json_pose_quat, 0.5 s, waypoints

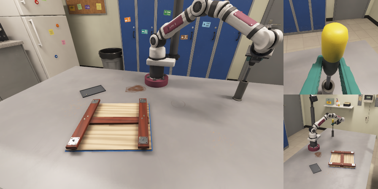R 93 497 231, -82 29 -49, 34 94 -1, 29. Camera 867 158 434, -81 -26 -52, -29 96 -2
{"arm": {"position": [0.093, 0.497, 0.231], "rotation": [0.497, -0.150, -0.850, -0.084], "gripper": 0.029}}

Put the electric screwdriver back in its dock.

{"arm": {"position": [0.092, 0.497, 0.152], "rotation": [0.496, -0.151, -0.851, -0.086], "gripper": 0.000}}
